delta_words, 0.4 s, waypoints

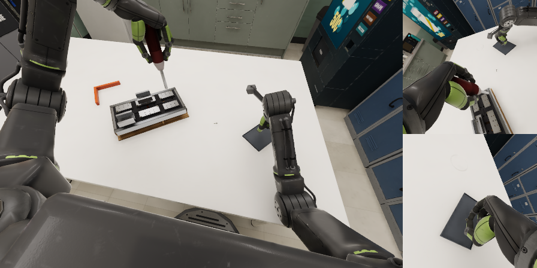R 248 511 364, -18 98 -7, 80 19 57, 0, tips 18 40 105, 19 53 107, 7 45 63, -10 43 56, -22 42 51. L -119 227 416, 0 100 1, -89 1 -46, 27, tips 16 -23 124, 24 -64 126, 6 -65 125, -10 -43 57, -22 -42 51. Base. Head 12 56. Camera 553, 0 83 56, 100 0 0

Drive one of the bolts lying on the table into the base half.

R left 30 up 26 away 1 tipnear 2 ccw 16 tipleft 20t500504498i501496498m500500500r500500500l501500501 L right 63 up 12 near 14 tipright 4 close 15t501485497i498508497m500506498r500500499l501501501 B500500500
